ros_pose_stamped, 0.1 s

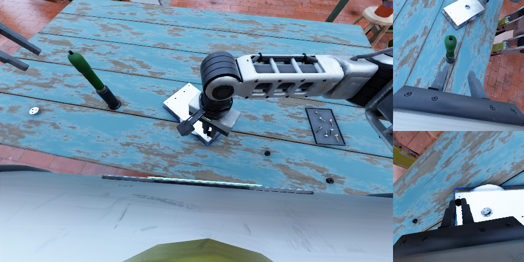R 290 -22 837, 0 0 -100, 50 86 0, 14. L 383 429 991, 0 -55 -84, -100 0 0, 45. Base. Head 4 64. Camera 102 4 1224, 44 3 -90, 7 -100 0
right_pose: {position: {x: 0.2900, y: -0.0220, z: 0.8368}, orientation: {x: -0.260, y: -0.966, z: 0.002, w: 0.002}}
right_gripper: {position: 0.0137}
left_pose: {position: {x: 0.3833, y: 0.4293, z: 0.9909}, orientation: {x: 0.679, y: -0.676, z: 0.202, w: 0.203}}
left_gripper: {position: 0.0454}
base: {forward: 0.0000, left: 0.0000, turn_left: 0.000}
head: {pan: 0.070, tilt: 1.118}

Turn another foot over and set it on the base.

right_pose: {position: {x: 0.2898, y: -0.0216, z: 0.8373}, orientation: {x: -0.260, y: -0.966, z: 0.001, w: 0.002}}
right_gripper: {position: 0.0003}
left_pose: {position: {x: 0.3786, y: 0.4746, z: 0.9585}, orientation: {x: 0.692, y: -0.689, z: 0.151, w: 0.150}}
left_gripper: {position: 0.0424}
base: {forward: -0.0001, left: 0.0000, turn_left: 0.000}
